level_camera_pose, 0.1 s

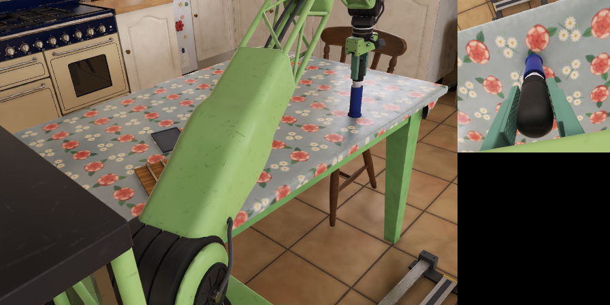R 400 493 1306, 0 100 0, -75 0 -66, 38. Base. Camera 633, -4 50 87, 100 7 0
R600623577500600500425500434038 B500500500

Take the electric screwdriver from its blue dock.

R600623577500600500425500434000
